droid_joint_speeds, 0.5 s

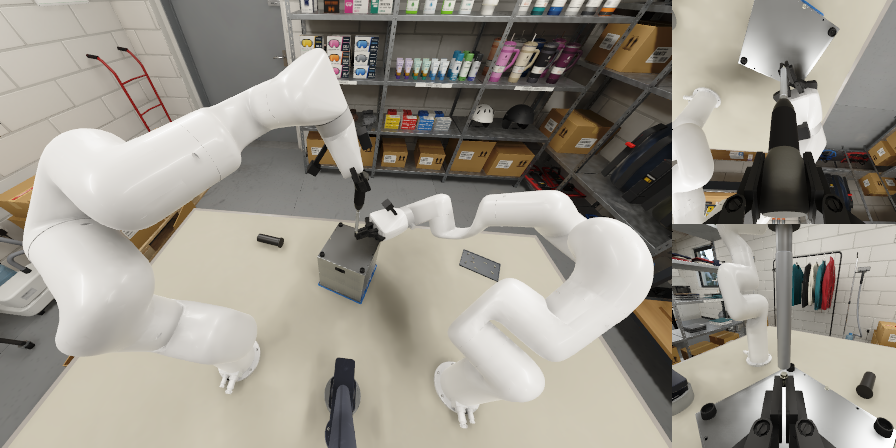R joints -49 42 69 122 49 73 -128, 407 -23 1012, -50 87 -3, 87 50 0, 3. L joints 4 -15 26 97 26 80 127, 395 -2 1231, 6 -42 -91, 99 14 0, 34. Camera -81 9 1568, 68 8 -73, 11 -99 0

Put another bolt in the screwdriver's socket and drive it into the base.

[0.00, 0.00, 0.00, 0.00, 0.00, 0.00, 0.00, 0.95, 0.00, -0.02, 0.00, 0.07, 0.01, -0.05, -0.02, 0.78]
